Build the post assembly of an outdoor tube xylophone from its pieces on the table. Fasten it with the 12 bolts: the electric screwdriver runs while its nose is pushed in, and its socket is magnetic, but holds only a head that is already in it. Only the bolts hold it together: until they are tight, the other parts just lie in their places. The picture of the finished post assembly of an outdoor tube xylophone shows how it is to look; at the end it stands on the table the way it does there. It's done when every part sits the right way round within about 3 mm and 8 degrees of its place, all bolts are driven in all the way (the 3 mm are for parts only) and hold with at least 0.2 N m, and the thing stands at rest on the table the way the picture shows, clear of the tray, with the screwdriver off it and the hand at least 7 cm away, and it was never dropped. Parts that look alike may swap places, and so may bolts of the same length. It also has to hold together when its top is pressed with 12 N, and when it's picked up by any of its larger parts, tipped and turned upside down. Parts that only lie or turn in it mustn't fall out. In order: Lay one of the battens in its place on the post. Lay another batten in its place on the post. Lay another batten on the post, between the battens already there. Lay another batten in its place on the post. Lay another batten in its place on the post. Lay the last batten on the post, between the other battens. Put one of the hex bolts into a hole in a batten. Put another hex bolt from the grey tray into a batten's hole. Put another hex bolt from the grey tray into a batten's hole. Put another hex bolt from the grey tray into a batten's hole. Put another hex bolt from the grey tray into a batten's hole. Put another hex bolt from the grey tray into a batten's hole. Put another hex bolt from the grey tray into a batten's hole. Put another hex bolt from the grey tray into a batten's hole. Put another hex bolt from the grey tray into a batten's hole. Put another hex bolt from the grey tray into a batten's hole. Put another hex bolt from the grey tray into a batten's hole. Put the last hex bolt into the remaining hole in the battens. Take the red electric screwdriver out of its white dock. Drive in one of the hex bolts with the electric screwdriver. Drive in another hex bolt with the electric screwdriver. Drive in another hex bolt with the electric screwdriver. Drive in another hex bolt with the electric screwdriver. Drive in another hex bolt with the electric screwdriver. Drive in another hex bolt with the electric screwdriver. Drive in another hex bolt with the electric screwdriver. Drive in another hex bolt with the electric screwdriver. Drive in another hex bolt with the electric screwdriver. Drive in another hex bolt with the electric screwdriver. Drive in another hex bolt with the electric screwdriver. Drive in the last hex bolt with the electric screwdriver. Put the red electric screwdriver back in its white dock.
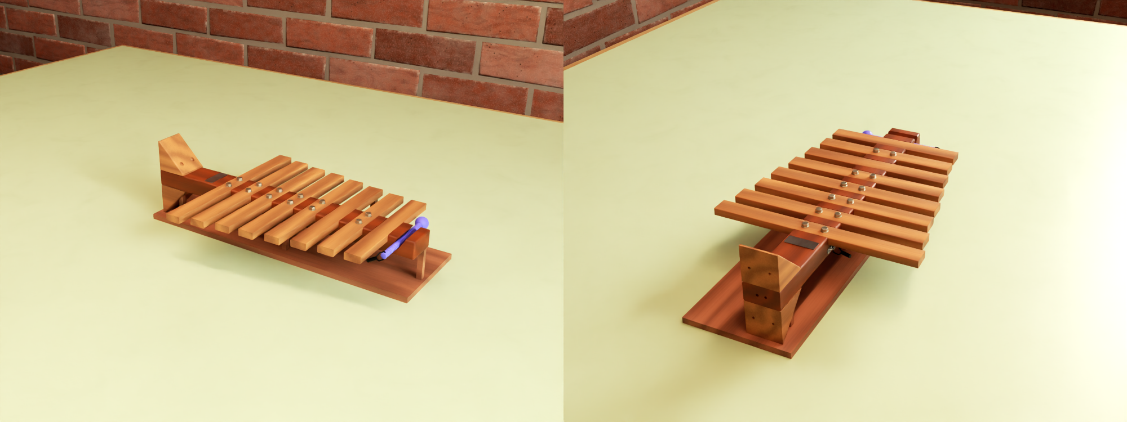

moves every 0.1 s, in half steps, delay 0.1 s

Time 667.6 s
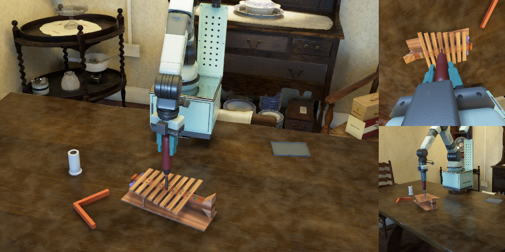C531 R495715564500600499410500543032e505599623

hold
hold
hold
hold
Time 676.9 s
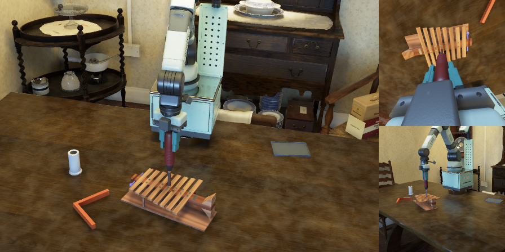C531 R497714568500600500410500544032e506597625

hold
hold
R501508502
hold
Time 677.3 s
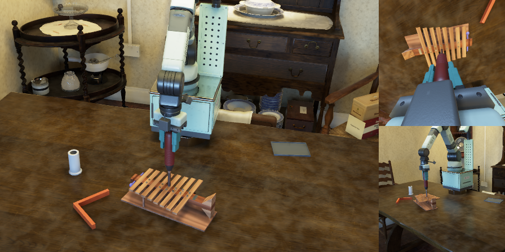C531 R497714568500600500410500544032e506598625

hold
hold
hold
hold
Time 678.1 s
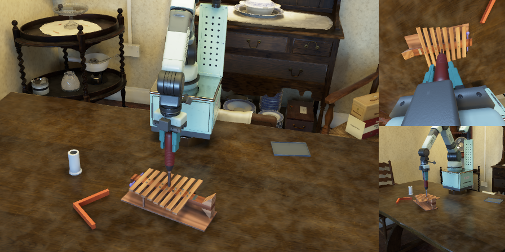C531 R497714568500600499410500544032e506598625

hold
R501508502
hold
hold
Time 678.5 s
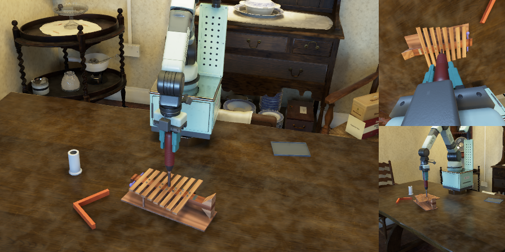C531 R497714568500600499410500544032e506598625

hold
hold
hold
R500508500
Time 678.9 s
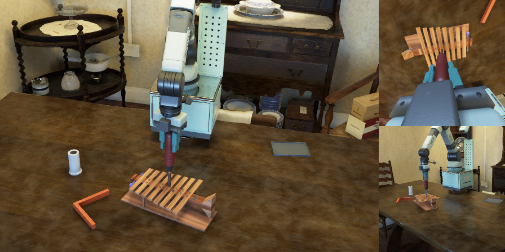C531 R497714568500600499410500544032e506598625

hold
hold
hold
hold
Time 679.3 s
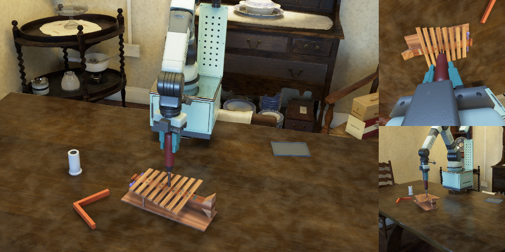C531 R497714568500600500410500544032e506598625

hold
hold
hold
hold
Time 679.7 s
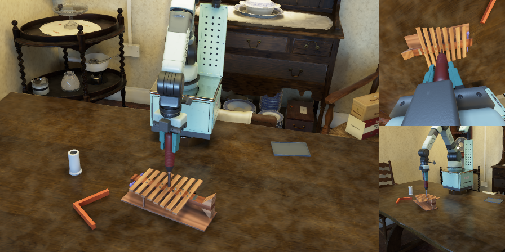C531 R497715568500600500410500544032e506598625

hold
R501506502
hold
hold
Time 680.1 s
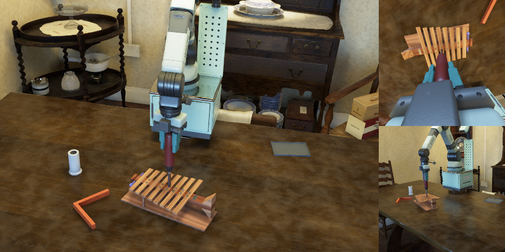C531 R497715568500600499410500543032e506598625

hold
R500508500
hold
hold
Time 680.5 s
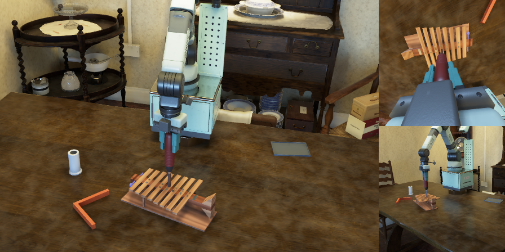C531 R497715568500600500410500543032e506598625

hold
hold
hold
hold
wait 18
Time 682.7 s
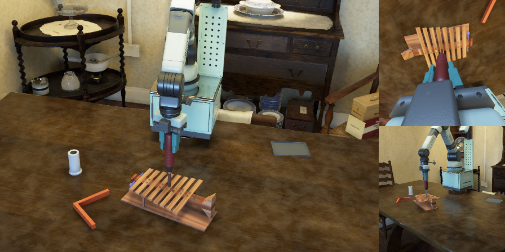C531 R497715568500600500410500543032e506598625

hold
hold
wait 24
R501504502
R504504499501500502500
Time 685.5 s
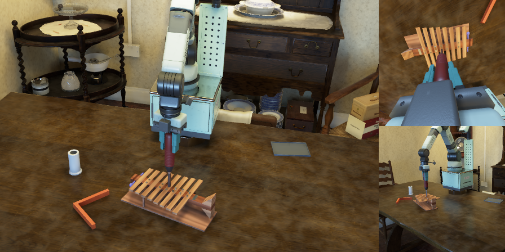C531 R497715568500600500410500544032e506598625

R515504495503500509500
R528506488508500516500
R540508482510500524500
R549512477514500529500
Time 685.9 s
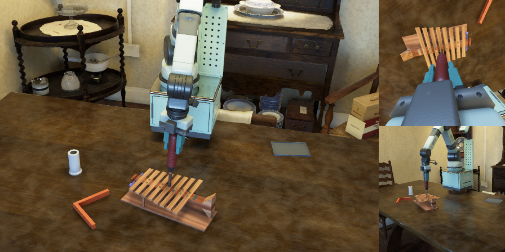C531 R501715566490599504410490543032e511599623

R552514473516500533500
R549518477515500531500
R538518482512500523500
R529516486508500516500
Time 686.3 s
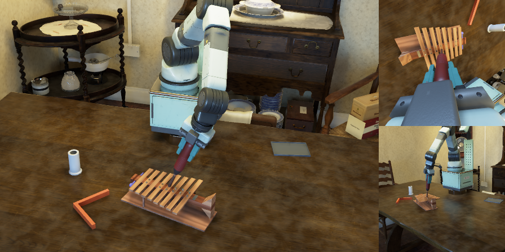C531 R511717561465592516417462540032e529610616

R516506492
R504494499
R496482501497500491500
R484472503493500486500
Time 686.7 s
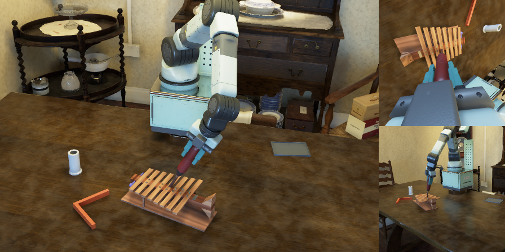C531 R513717560461590518419457540032e534615614

R463470504486500471500
R445472506481500458500
R439476506478500455500
R443480505479500459500
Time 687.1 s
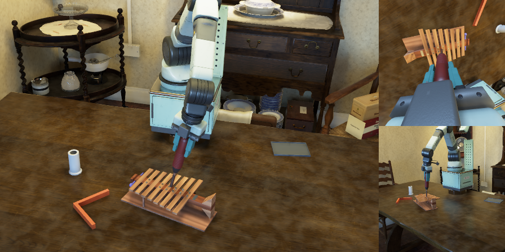C531 R505712561484598508411482543032e521605619

R465490504487500475500
R485498501
R498500501499500498500
hold
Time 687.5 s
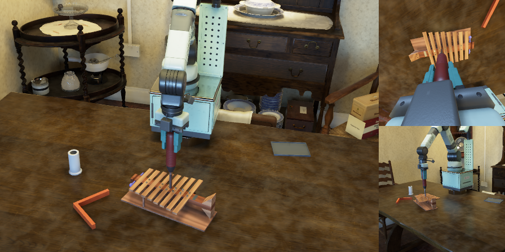C531 R499710562500600499410500543032e507599624

hold
hold
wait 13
R505498496
R511500494
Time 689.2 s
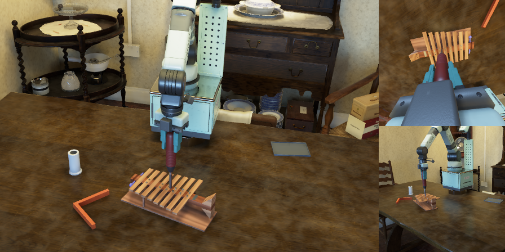C531 R498710562500600499410500544032e507599624

R513502494
R509504495
hold
hold
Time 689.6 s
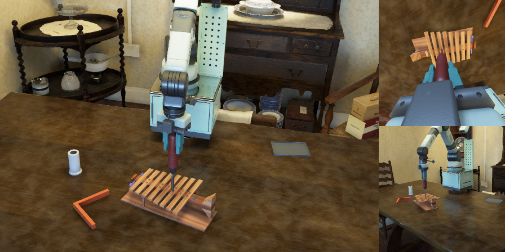C531 R500711561500600499410500544032e508600623

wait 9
R501500502
R501502502
R501504502
R501506502
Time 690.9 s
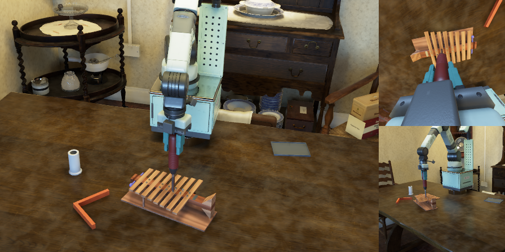C531 R501712561500600499410500544032e508600623

R501508502
R501510502
hold
hold
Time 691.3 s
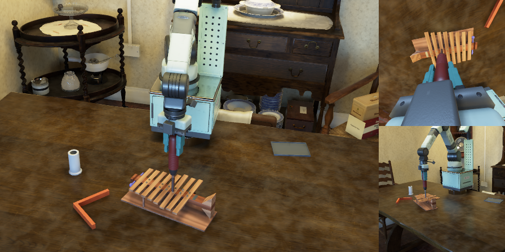C531 R501713561500600498410500544032e508600622

R500506506
hold
R502508506
R502508506
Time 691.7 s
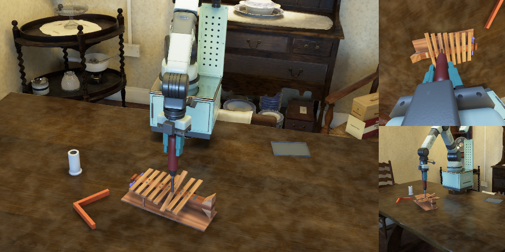C531 R500713561499600497410501544032e508600623

R503508508
R503508508
hold
hold
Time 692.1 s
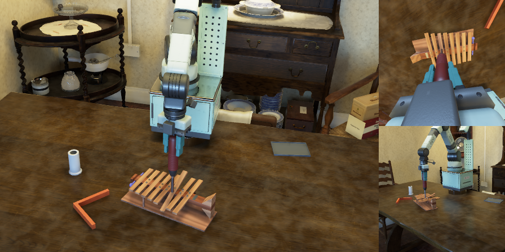C531 R500713561499600497410501544032e508600623

R503510508
hold
hold
hold
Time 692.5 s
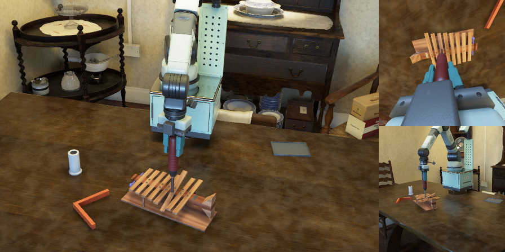C531 R501713561499600496410501544032e508600623

hold
hold
hold
hold
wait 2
